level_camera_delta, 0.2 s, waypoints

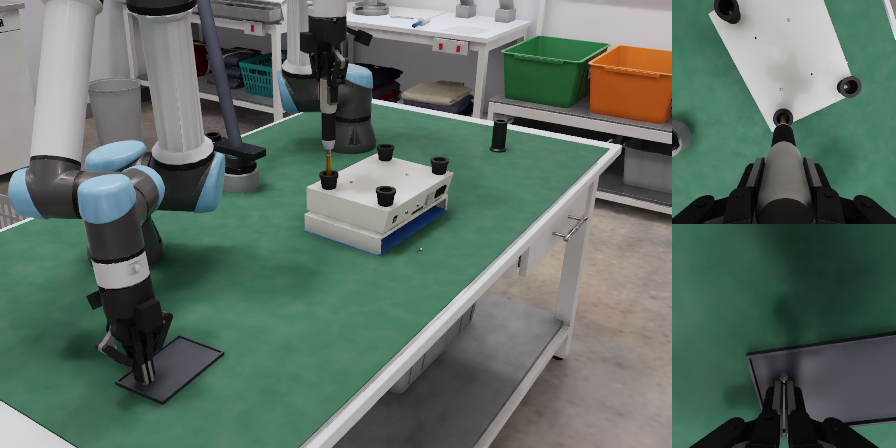R -288 674 914, 10 99 -9, 63 0 78, 2. L -13 389 1463, 1 100 -1, 46 -1 -89, 34. Camera 704, 0 43 90, 100 -1 0

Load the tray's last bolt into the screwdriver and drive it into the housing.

R500502500500500500498 L500503501500500500490
